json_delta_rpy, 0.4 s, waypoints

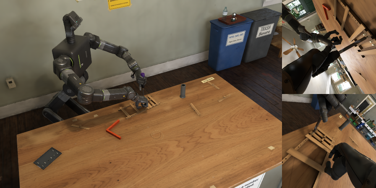R 570 -134 800, -1 0 -100, 66 75 0, 3, tips 17 34 106, 18 61 108, 6 43 74, -10 40 66, -21 39 60. L 594 9 931, 95 -16 -26, 18 98 5, 0, tips 64 -96 79, 21 -33 79, 5 -28 67, -11 -27 63, -29 -45 74. Base. Camera 990 -1518 2001, -23 77 -59, 97 26 -5

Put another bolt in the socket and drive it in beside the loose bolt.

{"right": {"position": {"x": -0.1, "y": 0.0, "z": 0.1}, "thumb": {"thumb_x": 0.0, "thumb_y": 0.1, "thumb_z": 0.0}, "index": {"index_x": -0.9, "index_y": 0.4, "index_z": 0.3}, "middle": {"middle_x": -0.1, "middle_y": 0.0, "middle_z": 0.1}, "ring": {"ring_x": 0.0, "ring_y": 0.1, "ring_z": -0.1}, "little": {"little_x": 0.4, "little_y": 0.3, "little_z": -0.8}}, "left": {"position": {"x": 1.2, "y": -0.9, "z": -3.9}, "rotation": {"roll": 0.0, "pitch": 0.2, "yaw": 0.0}, "thumb": {"thumb_x": 0.0, "thumb_y": 0.4, "thumb_z": 1.0}, "index": {"index_x": 0.1, "index_y": -0.1, "index_z": -2.7}, "middle": {"middle_x": 0.0, "middle_y": -0.9, "middle_z": -2.0}, "ring": {"ring_x": -0.1, "ring_y": -1.0, "ring_z": -2.2}, "little": {"little_x": 0.0, "little_y": 0.1, "little_z": -0.4}}}
